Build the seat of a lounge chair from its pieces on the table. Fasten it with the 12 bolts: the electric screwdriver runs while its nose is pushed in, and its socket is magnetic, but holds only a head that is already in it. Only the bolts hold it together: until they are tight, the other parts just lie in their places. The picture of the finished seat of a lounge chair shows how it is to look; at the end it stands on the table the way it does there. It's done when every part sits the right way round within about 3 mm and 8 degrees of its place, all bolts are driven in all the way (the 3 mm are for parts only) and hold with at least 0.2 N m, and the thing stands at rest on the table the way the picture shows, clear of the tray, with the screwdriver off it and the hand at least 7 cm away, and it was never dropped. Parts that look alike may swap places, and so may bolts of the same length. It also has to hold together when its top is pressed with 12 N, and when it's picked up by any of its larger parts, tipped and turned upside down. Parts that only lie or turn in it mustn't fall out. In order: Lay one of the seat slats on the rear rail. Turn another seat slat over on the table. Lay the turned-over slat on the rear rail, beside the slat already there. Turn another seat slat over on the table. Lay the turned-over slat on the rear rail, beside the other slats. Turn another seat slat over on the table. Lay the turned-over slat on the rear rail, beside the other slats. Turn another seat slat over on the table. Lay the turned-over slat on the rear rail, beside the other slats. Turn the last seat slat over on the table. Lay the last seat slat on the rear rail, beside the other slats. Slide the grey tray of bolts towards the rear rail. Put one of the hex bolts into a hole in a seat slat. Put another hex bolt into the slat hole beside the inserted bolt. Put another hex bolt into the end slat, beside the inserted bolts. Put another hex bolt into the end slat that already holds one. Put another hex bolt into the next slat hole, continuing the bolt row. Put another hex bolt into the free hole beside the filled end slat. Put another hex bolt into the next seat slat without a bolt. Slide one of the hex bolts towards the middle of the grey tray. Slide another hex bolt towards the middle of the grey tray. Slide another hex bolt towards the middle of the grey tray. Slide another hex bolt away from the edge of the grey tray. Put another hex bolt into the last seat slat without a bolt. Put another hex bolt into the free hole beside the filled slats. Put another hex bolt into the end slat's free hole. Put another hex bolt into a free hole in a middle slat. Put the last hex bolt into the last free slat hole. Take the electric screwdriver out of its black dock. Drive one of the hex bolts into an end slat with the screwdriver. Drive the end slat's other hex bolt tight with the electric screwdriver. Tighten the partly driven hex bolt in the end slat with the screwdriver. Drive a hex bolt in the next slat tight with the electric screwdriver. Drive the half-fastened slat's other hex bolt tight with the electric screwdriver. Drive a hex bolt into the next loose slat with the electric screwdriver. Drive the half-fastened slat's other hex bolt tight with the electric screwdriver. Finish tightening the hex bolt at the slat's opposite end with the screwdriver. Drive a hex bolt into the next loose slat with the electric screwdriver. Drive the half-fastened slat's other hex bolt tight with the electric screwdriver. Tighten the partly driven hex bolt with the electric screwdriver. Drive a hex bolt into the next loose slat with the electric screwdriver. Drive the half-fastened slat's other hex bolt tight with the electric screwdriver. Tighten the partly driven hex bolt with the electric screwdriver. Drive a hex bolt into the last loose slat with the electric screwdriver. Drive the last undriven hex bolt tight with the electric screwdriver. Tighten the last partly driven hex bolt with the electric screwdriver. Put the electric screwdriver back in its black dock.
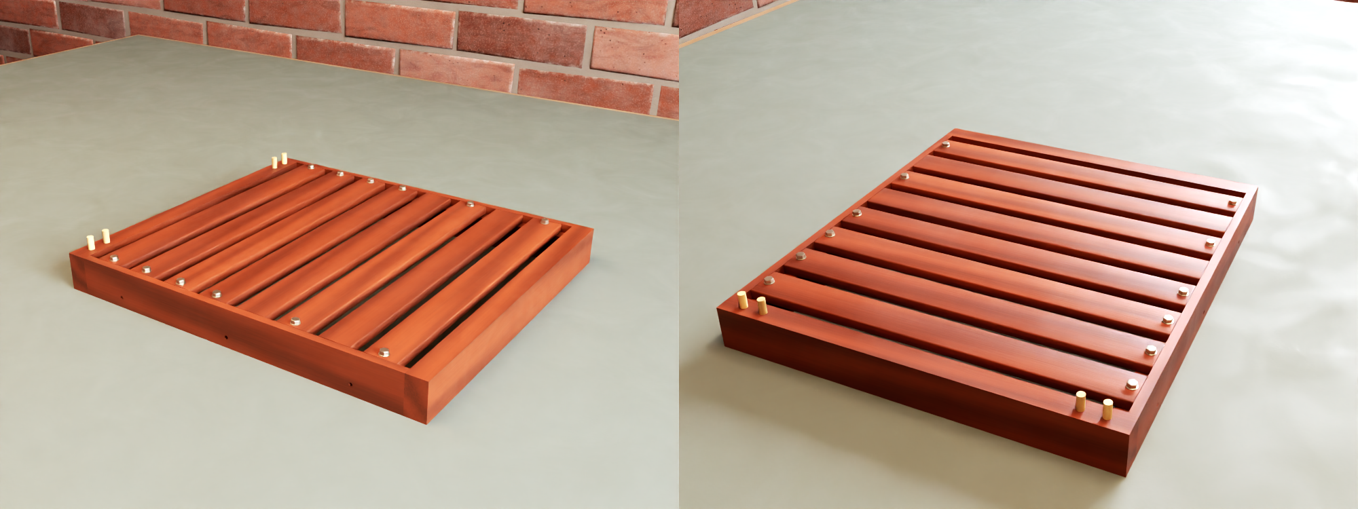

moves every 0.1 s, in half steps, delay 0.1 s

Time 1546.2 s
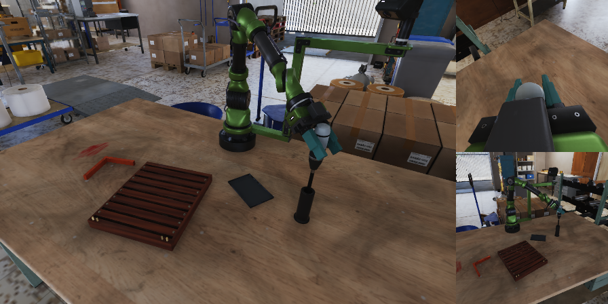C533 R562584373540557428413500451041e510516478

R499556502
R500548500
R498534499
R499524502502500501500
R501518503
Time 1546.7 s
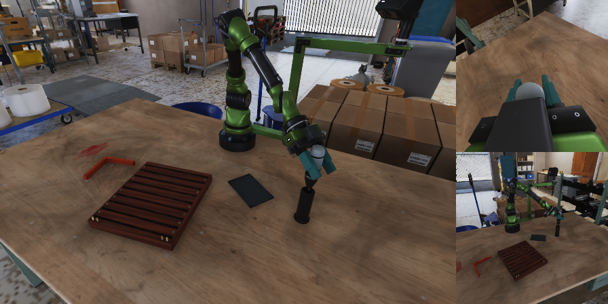C533 R562598373540557428413500451041e503520467

R502514501
R502512501
R501512503
R499512502
R499512502
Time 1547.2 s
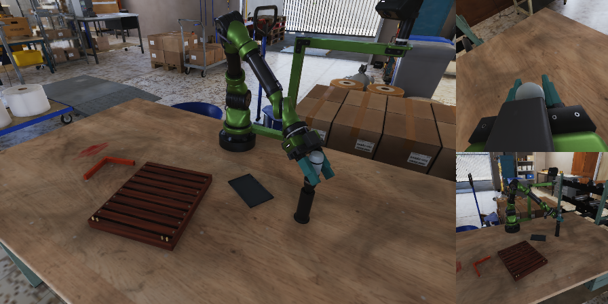C533 R562602373540558429413500451041e502522463

R499508502
R500504500
hold
R499500502
hold
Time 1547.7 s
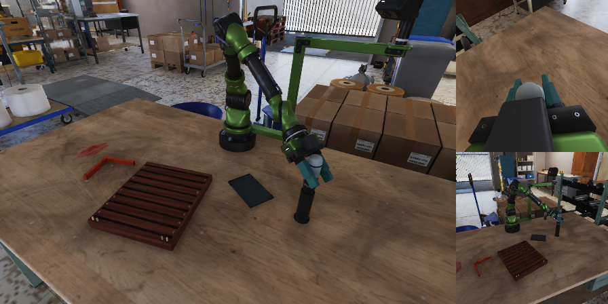C533 R562605373540558429413500451041e501523461

hold
hold
hold
R499500502500500500517
hold
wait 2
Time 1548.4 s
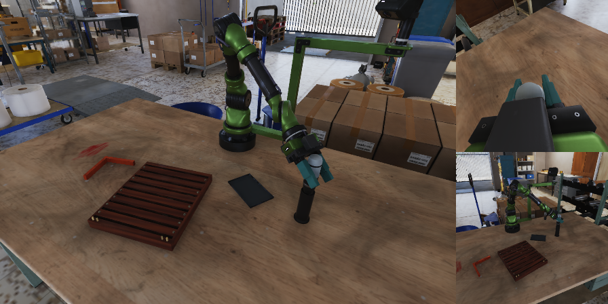C533 R562605373540557428413500451041e500523461

hold
hold
R501500498500500500504
R500492500
R500482500
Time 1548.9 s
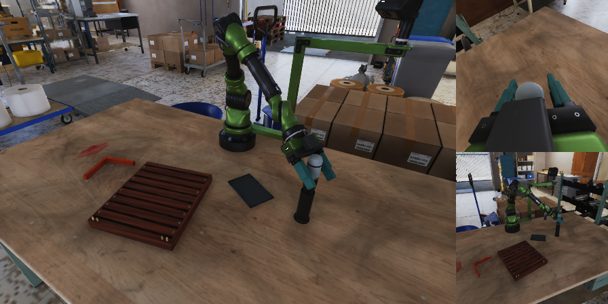C533 R562605373540557428413500451062e500523461

R502468501
R502454501
R500440500
R500434500
R500438500
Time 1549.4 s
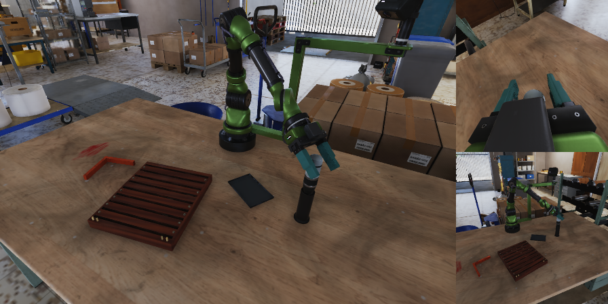C533 R562594373540557428413500451062e505519470

R500444500
R500456500
R500472500
R500486500
hold
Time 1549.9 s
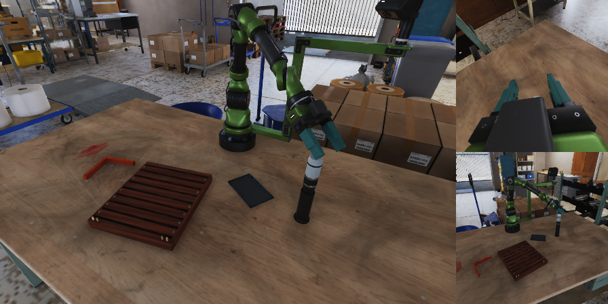C533 R562580373540557428413500451062e512516480

hold
hold
hold
hold
hold
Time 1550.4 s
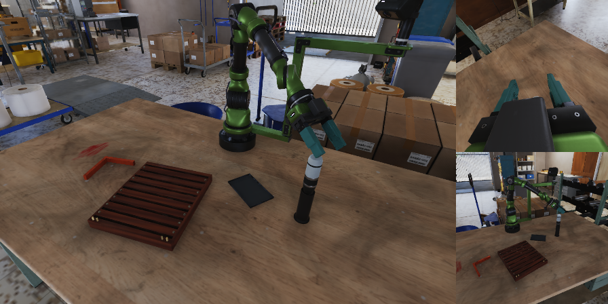C533 R562580373540557428413500451062e512516480

hold
hold
hold
hold
hold
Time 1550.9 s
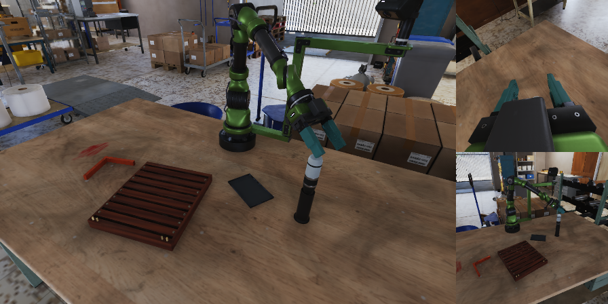C533 R562580373540557428413500451062e512516480

done
